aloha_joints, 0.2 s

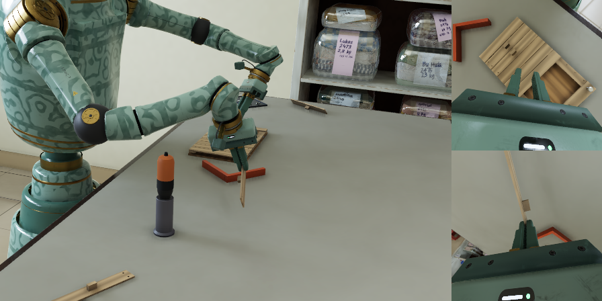R joints 54 25 -36 82 87 -104 -37, 604 -169 103, 24 34 -91, -95 -12 -30, 2. L joints 73 49 -74 77 142 -107 87, 484 265 99, -32 -46 -83, -54 81 -24, 24. Torso joints 291. Base. Camera 897 -1514 643, -23 91 -34, 96 26 6
[1.278, 0.863, -1.295, 1.346, 2.478, -1.866, 1.521, 0.21, 0.949, 0.440, -0.621, 1.434, 1.515, -1.813, -0.649, 0.02, 0.291, 0.000, 0.000, 0.000]

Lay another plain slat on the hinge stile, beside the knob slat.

[1.275, 0.820, -1.296, 1.291, 2.580, -1.846, 1.595, 0.21, 0.886, 0.450, -0.586, 1.540, 1.461, -1.724, -0.526, 0.00, 0.291, 0.000, 0.000, 0.000]
